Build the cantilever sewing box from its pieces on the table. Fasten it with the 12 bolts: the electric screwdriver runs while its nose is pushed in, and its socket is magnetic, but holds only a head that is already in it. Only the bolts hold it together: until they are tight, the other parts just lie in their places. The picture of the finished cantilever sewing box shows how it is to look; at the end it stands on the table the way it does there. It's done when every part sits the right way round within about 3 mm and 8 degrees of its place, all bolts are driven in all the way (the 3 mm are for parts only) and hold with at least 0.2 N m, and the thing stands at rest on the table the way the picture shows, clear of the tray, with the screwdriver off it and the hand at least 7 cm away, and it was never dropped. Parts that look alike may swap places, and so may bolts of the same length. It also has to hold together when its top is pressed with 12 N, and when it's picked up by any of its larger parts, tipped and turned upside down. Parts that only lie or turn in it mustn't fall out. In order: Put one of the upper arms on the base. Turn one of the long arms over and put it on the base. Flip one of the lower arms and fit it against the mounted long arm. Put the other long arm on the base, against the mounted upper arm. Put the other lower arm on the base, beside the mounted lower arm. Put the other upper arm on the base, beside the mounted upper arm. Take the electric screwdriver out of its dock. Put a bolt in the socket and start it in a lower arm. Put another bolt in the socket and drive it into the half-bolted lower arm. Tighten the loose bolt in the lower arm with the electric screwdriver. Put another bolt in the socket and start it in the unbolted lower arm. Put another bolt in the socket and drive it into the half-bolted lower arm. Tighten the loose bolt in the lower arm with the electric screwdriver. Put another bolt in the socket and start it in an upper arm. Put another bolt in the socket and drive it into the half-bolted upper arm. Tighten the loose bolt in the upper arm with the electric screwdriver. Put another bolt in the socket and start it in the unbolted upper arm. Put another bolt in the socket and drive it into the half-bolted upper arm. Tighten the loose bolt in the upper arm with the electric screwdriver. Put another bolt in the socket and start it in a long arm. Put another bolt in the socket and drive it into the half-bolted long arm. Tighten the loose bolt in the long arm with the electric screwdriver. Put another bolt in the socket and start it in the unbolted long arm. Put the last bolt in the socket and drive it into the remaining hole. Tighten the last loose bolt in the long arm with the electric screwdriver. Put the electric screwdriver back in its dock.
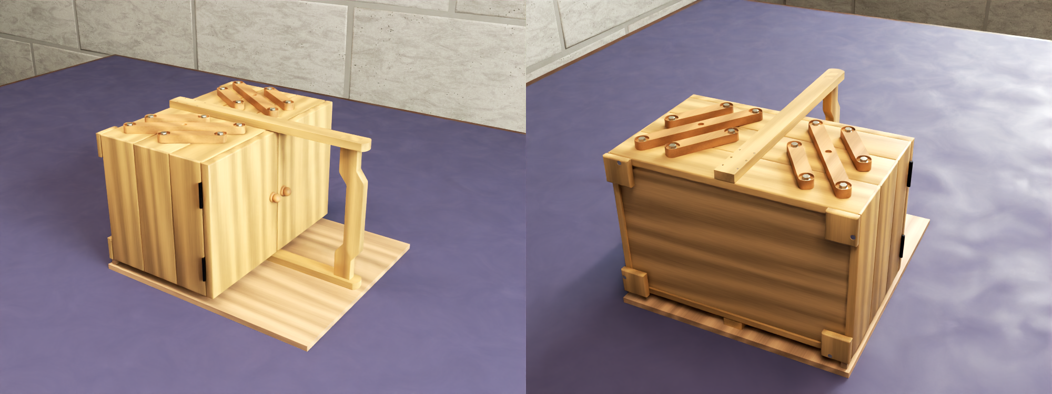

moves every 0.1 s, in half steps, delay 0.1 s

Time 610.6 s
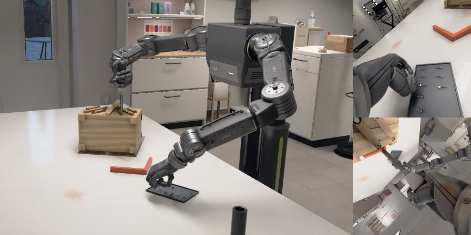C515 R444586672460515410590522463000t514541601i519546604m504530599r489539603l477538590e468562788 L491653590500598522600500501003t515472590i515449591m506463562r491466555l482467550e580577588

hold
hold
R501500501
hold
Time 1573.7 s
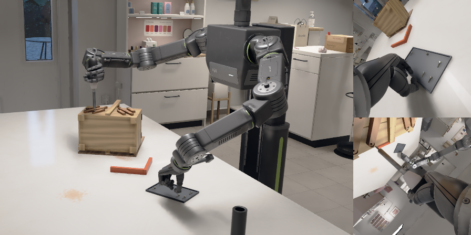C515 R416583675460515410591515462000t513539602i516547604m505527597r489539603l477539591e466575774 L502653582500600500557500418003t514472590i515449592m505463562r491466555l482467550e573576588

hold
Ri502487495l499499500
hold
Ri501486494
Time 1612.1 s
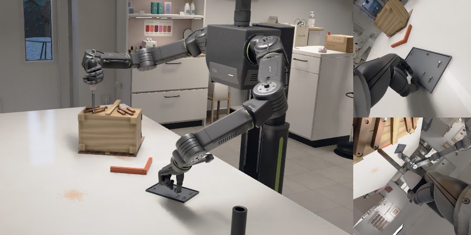C515 R416585675460515410591515462000t513539602i517547604m504528597r489539603l476540591e466576774 L502653582500600500557500418003t514472590i515449592m505463562r491466555l482467550e573576588

Rt498512495
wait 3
Rt497511496
hold
hold
R501498501
R501500501t498512495
Rl502498499
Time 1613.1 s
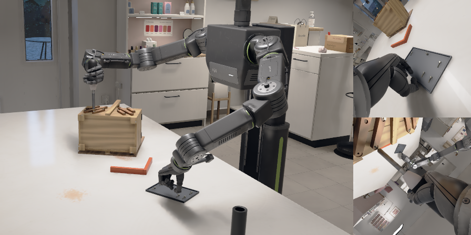C515 R416585675460515410591515462000t513539602i517547604m504528597r489539603l476540591e466576774 L502653582500600500557500418003t514472590i515449592m505463562r491466555l482467550e573576588

R504500502
R504500502
hold
hold
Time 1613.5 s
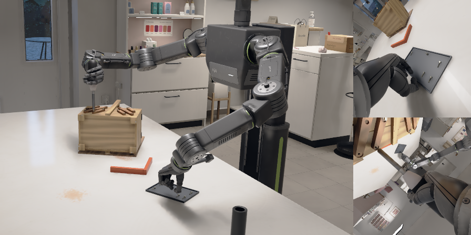C515 R416585675460515410591515462000t513539602i517547604m504528597r489539603l477539591e466576774 L502653582500600500557500418003t514472590i515449592m505463562r491466555l482467550e573576588

Rl501499500
R501500501
hold
R500500503
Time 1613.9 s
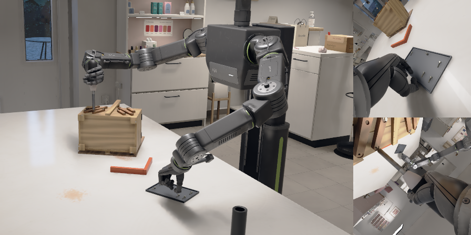C515 R416586675460515410591515462000t513539602i517547604m504528597r489539603l476540591e466576774 L502653582500600500557500418003t514472590i515449592m505463562r491466555l482467550e573576588

hold
Rt497511496
R501498501l502498499
R503500500
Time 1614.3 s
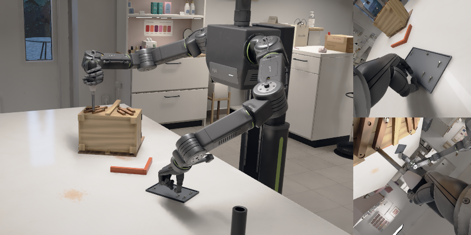C515 R415586675460515410591515462000t513539602i517547604m504528597r489539603l476540591e466576774 L502653582500600500557500418003t514472590i515449592m505463562r491466555l482467550e573576588

hold
R503502503t498512495
hold
R501496501
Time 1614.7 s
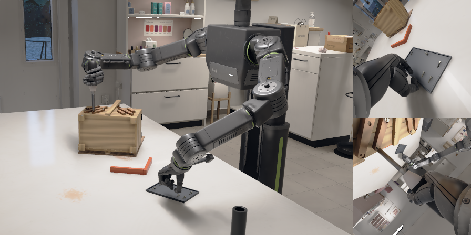C515 R416586676460515410591515462000t513539602i517547604m504528597r489539603l476539591e466576774 L502653582500600500557500418003t514472590i515449592m505463562r491466555l482467550e573576588

hold
Rt498511496
hold
hold
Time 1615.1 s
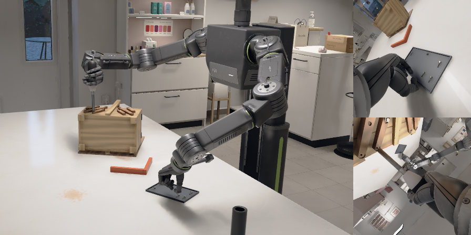C515 R415586675460515410591515462000t513539602i517547604m504528597r489539603l476539591e466576774 L502653582500600500557500418003t514472590i515449592m505463562r491466555l482467550e573576588

hold
R503498503
hold
hold
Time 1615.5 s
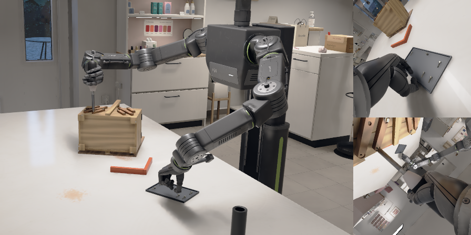C515 R415586675460515410591515462000t513539602i517547604m504528597r489539603l476539591e466576774 L502653582500600500557500418003t514472590i515449592m505463562r491466555l482467550e573576588

hold
hold
Rl501499500
hold
Rm500500501
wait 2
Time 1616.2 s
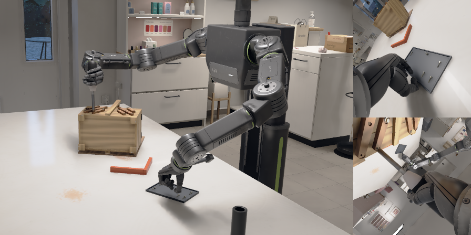C515 R415586676460515410591515462000t513539602i517547604m504528598r489539603l476540591e466576774 L502653582500600500557500418003t514472590i515449592m505463562r491466555l482467550e573576588

Rm500500499
Rl502498499
hold
hold
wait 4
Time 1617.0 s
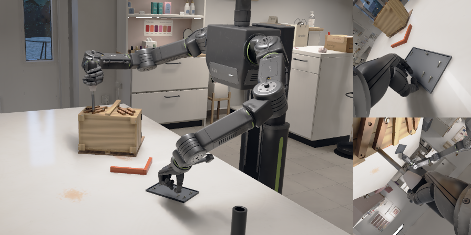C515 R415586676460515410591515462000t513539602i517547604m504528597r489539603l476539591e466576774 L502653582500600500557500418003t514472590i515449592m505463562r491466555l482467550e573576588

hold
hold
hold
hold
Rm500500501
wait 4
Rm500500499
hold
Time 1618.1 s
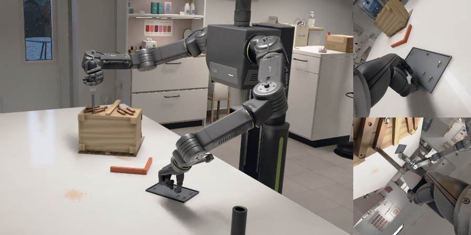C515 R415586676460515410591515462000t513539602i517547604m504528597r489539603l476539591e466576774 L502653582500600500557500418003t514472590i515449592m505463562r491466555l482467550e573576588

hold
hold
Rm500500501
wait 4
R503494503
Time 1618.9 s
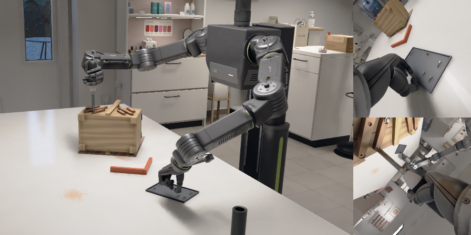C515 R415586676460515410591515462000t513539602i517547604m504528598r489539603l476539591e466576774 L502653582500600500557500418003t514472590i515449592m505463562r491466555l482467550e573576588

hold
R500492506
R498494504m500500499
R498498504
hold
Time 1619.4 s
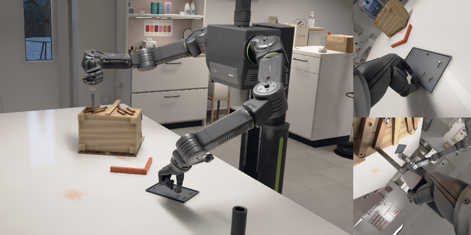C515 R415586676460515410591515462000t513539602i517547604m504528597r489539603l476539591e466576774 L502653582500600500557500418003t514472590i515449592m505463562r491466555l482467550e573576588

R503502503l501499500
Rm500500501
R504500502
hold
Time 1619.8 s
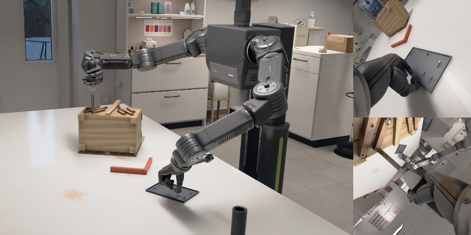C515 R415586676460515410591515462000t513539602i517547604m504528597r489539603l476540592e466576774 L502653582500600500557500418003t514472590i515449592m505463562r491466555l482467550e573576588

Rt497512495
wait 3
Rl502498499
Rt497511496
R501498501
hold
Rm500499499
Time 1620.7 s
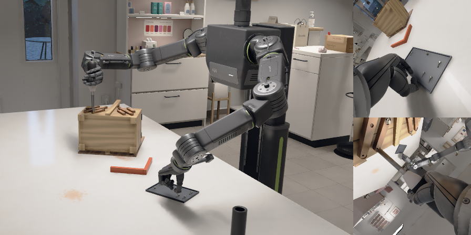C515 R415586676460515410591515462000t513539602i517547604m504528598r489539603l476539591e466576774 L502653582500600500557500418003t514472590i515449592m505463562r491466555l482467550e573576588

R504498502t498512495
hold
hold
hold
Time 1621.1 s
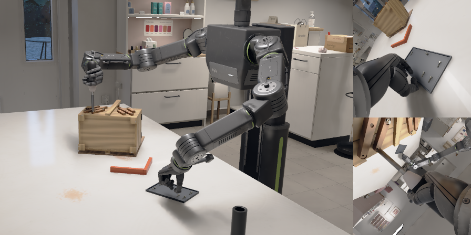C515 R415587676460515410591515462000t513539602i517547604m504528597r489539603l476539591e466577774 L502653582500600500557500418003t514472590i515449592m505463562r491466555l482467550e573576588

R501498501
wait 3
R501496501
R503494500
Rt497511496
R504494499
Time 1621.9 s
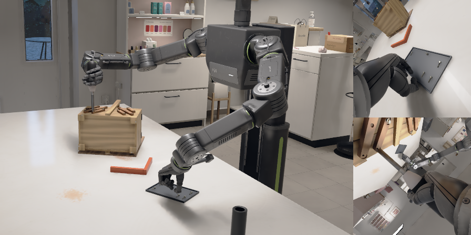C515 R415586676460515410591515462000t513539602i517547604m504528597r489539603l476539591e466576774 L502653582500600500557500418003t514472590i515449592m505463562r491466555l482467550e573576588

hold
hold
R503498500t498512495
R501500501
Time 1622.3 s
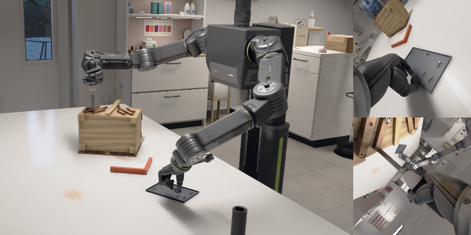C515 R415586676460515410591515462000t513539602i517547604m504528597r489539603l476539591e466576774 L502653582500600500557500418003t514472590i515449592m505463562r491466555l482467550e573576588

R501502501
hold
R504500502
hold
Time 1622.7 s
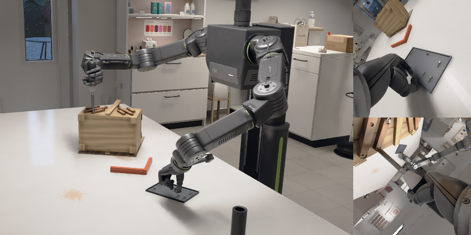C515 R415587676460515410591515462000t513539602i517547604m504528597r489539603l476539591e466576774 L502653582500600500557500418003t514472590i515449592m505463562r491466555l482467550e573576588

hold
hold
hold
hold
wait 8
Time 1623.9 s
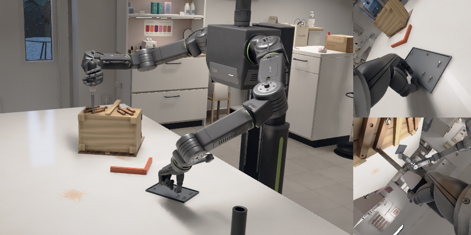C515 R415587676460516410591516462000t513539602i517547604m504528597r489539603l476540591e466576774 L502653582500600500557500418003t514472590i515449592m505463562r491466555l482467550e573576588

hold
R501496501
R501494501
hold
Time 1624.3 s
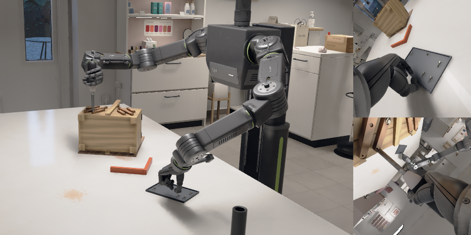C515 R415587676460516410591516462000t513539602i517547604m504528597r489539603l476540591e466576774 L502653582500600500557500418003t514472590i515449592m505463562r491466555l482467550e573576588

R501492504
R501494504
R503496503
R503500503
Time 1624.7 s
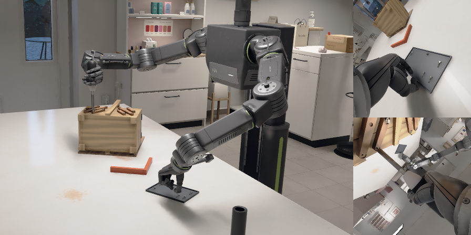C515 R415586676460515410591515462000t513539602i517547604m504528597r489539603l476540591e466576774 L502653582500600500557500418003t514472590i515449592m505463562r491466555l482467550e573576588

hold
R501500501
R501500501m500500501
hold
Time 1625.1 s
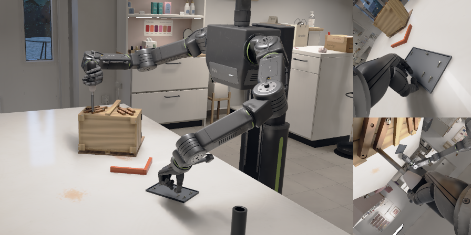C515 R415587676460515410591515462000t513539602i517547604m504528597r489539603l476540591e466577774 L502653582500600500557500418003t514472590i515449592m505463562r491466555l482467550e573576588

hold
Rm500500499
Rt498511496
hold
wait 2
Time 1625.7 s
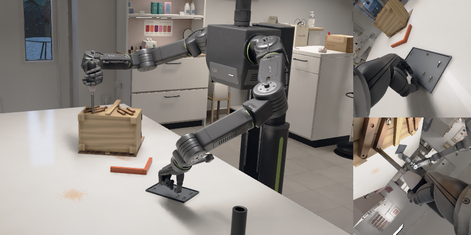C515 R415587676460515410591515462000t513539602i517547604m504528597r489539603l476540591e466576774 L502653582500600500557500418003t514472590i515449592m505463562r491466555l482467550e573576588

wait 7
R503496503
R503494503
R503492503
hold
R503496500
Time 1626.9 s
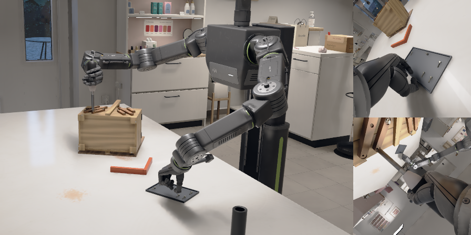C515 R415586676460515410591515462000t513539602i517547604m504528597r489539603l476540591e466576774 L502653582500600500557500418003t514472590i515449592m505463562r491466555l482467550e573576588

hold
R503500500
Rm500500501
R503500503
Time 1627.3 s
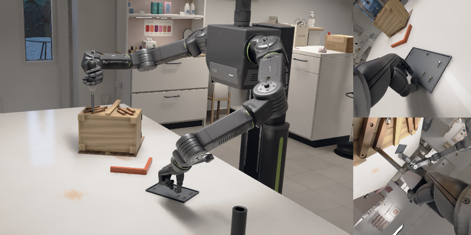C515 R415586676460515410591515462000t513539602i517547604m504528597r489539603l476540591e466576774 L502653582500600500557500418003t514472590i515449592m505463562r491466555l482467550e573576588

R503500503
hold
hold
hold
Rm500500499
hold
hold
hold
Rm500500501
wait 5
R501496501
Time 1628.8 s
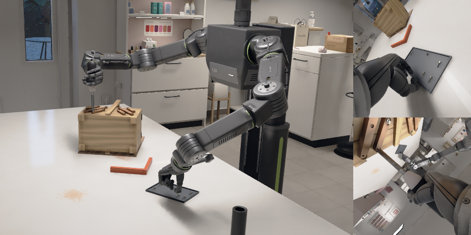C515 R415587676460515410591515462000t513539602i517547604m504528598r489539603l476540591e466576774 L502653582500600500557500418003t514472590i515449592m505463562r491466555l482467550e573576588

R503494500
Rm500500499
R503494500
hold
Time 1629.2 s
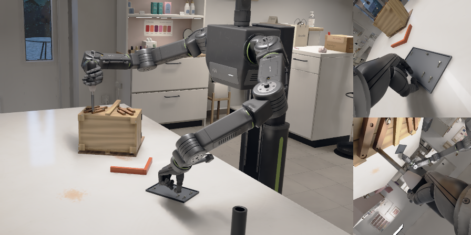C515 R415586676460515410591515462000t513539602i517547604m504528597r489539603l476540591e466576774 L502653582500600500557500418003t514472590i515449592m505463562r491466555l482467550e573576588

R503498500
Rm500500501
R503500500
R503500503t497512495
R503500503
